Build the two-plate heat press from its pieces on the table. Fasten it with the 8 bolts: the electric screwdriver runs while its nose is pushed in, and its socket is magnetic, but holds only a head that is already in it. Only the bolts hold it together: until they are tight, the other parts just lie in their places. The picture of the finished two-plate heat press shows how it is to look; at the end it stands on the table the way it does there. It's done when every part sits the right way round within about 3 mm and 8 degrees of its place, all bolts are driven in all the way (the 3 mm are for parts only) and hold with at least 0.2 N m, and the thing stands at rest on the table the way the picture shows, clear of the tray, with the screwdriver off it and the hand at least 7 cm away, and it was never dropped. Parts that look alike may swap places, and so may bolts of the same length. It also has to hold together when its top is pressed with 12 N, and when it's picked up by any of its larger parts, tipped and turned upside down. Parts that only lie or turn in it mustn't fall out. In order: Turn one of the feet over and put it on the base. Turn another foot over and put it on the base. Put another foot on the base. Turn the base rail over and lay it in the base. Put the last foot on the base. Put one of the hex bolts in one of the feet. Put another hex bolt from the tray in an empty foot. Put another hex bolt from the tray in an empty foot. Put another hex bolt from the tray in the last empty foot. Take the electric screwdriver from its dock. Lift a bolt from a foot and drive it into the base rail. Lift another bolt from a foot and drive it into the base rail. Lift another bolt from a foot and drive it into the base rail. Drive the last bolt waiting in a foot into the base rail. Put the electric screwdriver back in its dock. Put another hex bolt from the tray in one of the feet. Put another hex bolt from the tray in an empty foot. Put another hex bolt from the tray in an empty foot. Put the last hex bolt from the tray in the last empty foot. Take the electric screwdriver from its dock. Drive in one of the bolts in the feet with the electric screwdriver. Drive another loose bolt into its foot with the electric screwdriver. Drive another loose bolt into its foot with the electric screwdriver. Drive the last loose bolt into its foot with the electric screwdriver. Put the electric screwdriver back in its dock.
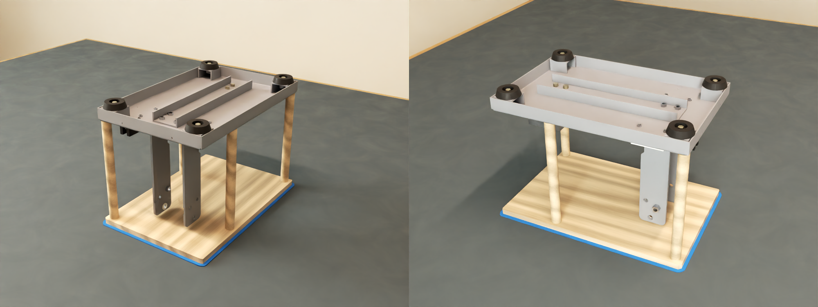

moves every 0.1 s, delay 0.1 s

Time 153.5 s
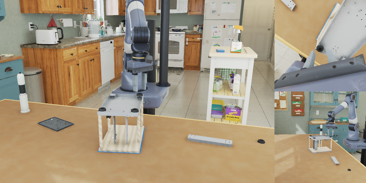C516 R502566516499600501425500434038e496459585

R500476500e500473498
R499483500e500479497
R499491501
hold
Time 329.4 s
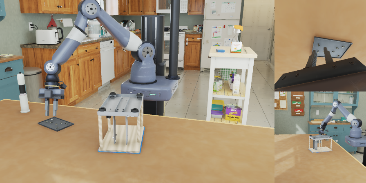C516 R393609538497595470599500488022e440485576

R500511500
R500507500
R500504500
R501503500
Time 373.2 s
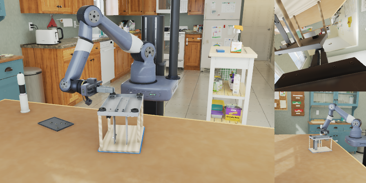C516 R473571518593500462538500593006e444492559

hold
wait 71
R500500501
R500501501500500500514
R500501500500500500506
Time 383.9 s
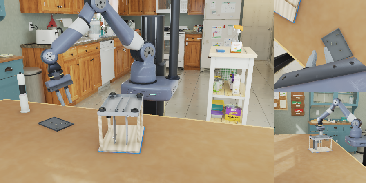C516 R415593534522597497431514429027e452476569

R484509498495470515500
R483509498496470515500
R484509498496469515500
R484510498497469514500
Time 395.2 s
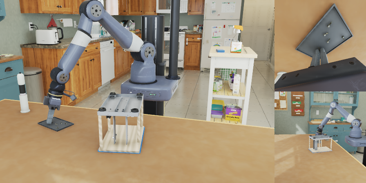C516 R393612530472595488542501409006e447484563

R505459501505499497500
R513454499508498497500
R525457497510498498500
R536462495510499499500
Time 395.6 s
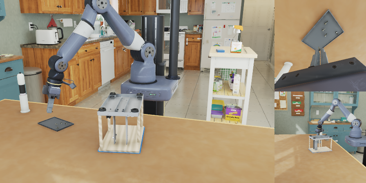C516 R397596530475597496543507410006e457473566

R542467493511499501500
R543471492511499504500
R545472491511500506500
R544473491511500508500
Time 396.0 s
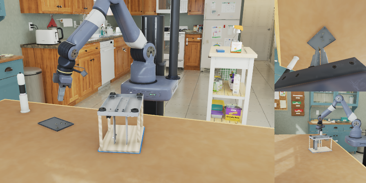C516 R418580526470595513543525414006e473464565

R543475491510500511500
R543477489508499514500
R542477486506499516500
R542477482503498518500
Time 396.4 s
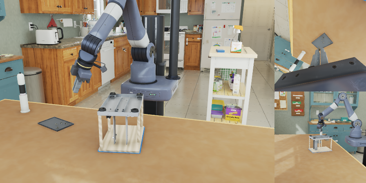C516 R434571522454586523538542418006e489460562

R542478479500498520500
R542481476498497521500
R541484472495496522500
R539487469492495521500
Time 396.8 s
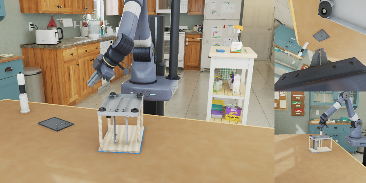C516 R455561510426565518525552418006e503461558

R537489466488494521500
R536490463486492521500
R536492460484491520500
R536495459482490517500
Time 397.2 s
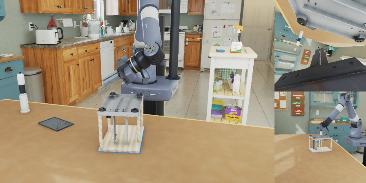C516 R469557496410544501520543412006e516467549

R537497458480488516500
R535500459479488514500
R535504459478487512500
R532509464480487510500
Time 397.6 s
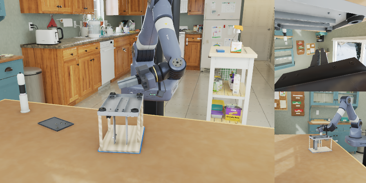C516 R485556477405519476528521406006e528479540

R527515471483488507500
R518519480486491505500
R508519490491494503500
R501516497495496501500
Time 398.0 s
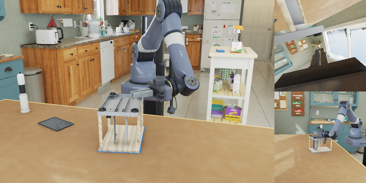C516 R496563466409501459541502409006e534491532

R499509500
R499505501
hold
hold
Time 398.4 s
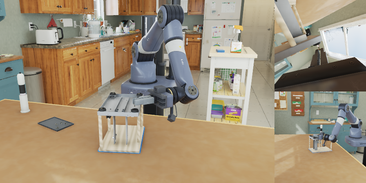C516 R496567465410500457543500410006e534493531

hold
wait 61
R499500502
R499503503
R500507503
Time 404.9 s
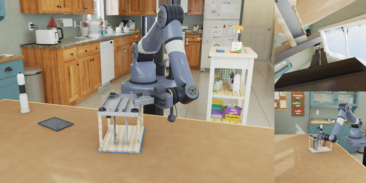C516 R496567465410500457543500410006e534494531

R500507502
R500506501
R499504501
R499502501
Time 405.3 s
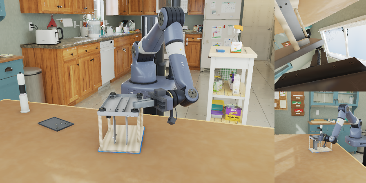C516 R496570466410500457543500410006e535496529

R500500501
hold
R500500502
R499500503
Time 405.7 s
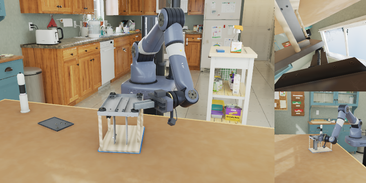C516 R496571466410500457543500410006e535496529

R498500502
R498500501
R499500501
R500500501
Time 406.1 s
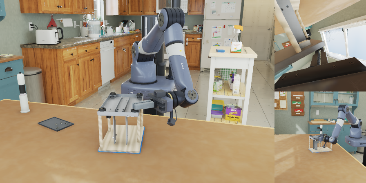C516 R496571466410500457543500410006e535496529

hold
hold
hold
hold
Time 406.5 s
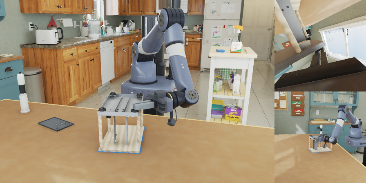C516 R496571466410500457543500410006e535496529

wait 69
R499500500500500501514
R499500500500500501506
hold
hold
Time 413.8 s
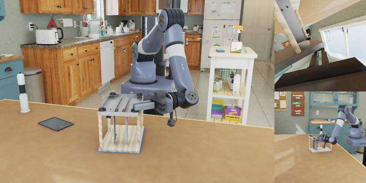C516 R496571466410499457543500410012e535497529

R500498502
R499488502500502498500
R497477503500504497500
R486473511502508495500
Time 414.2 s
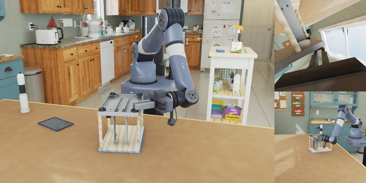C516 R496568466409501458542500409012e534493531

R473475521503511493503
R463481529503514492500
R458488533502516491508
R455492534502517489500
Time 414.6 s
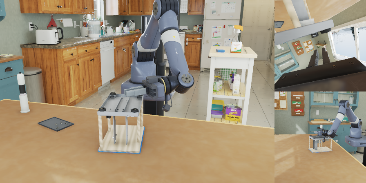C516 R481559477403514478522500402020e525481537

R456494534502517489505
R456495535501518488500
R456496535500519488504
R457496535499519488500
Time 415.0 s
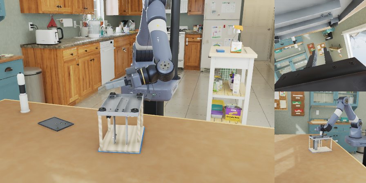C516 R465557490404529501499500400029e513473543

R458496535498520487505
R459496534497520487500
R458496533496521487505
R459496533495521487500
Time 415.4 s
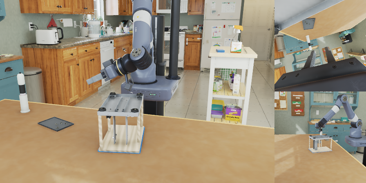C516 R446556505416547527470500405038e500467549

R461496533495520488505
R461496533494520489500
R462496532492520489504
R461495532491521489500
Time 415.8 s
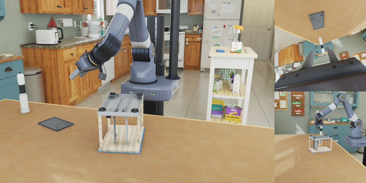C516 R429554519437564545442500419048e487464556

R461495531491521490505
R461495530490521491500
R461494530489521492505
R462495529489520493500
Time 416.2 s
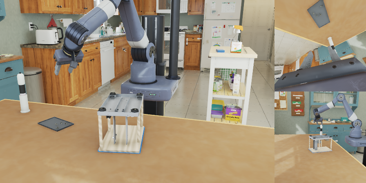C516 R410552533467580549417500444058e475464563

R461496529489520494504
R461495528488520495500
R462494526488520496500
R461495526488520497500
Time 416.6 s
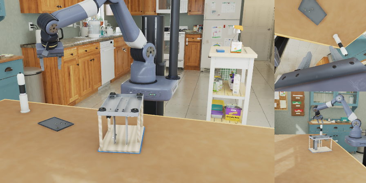C516 R395550544486589543405500468062e462468570

R459496527488519497500
R459495527488518499500
R457494527488518500500
R457494527488518500500
